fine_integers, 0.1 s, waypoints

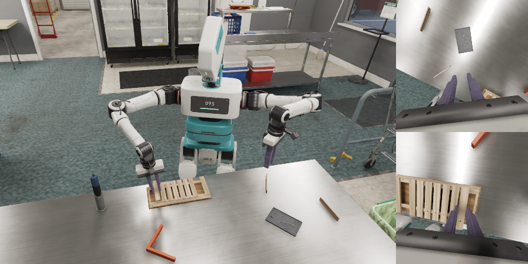R 464 -231 55, -5 13 -99, 34 -93 -14, 23. L 431 300 263, 0 0 -100, 85 -53 0, 32. Base. Camera 1392 61 1035, -83 -8 -55, -11 99 3
46448,-23142,5538,-29558,-5308,456,2273,43105,29985,26322,27461,15239,-22,3173,0,0,0

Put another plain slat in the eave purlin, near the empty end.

46448,-23142,4338,-29605,-5114,410,0,43090,29997,26299,27513,15191,-42,3173,-2,2,2
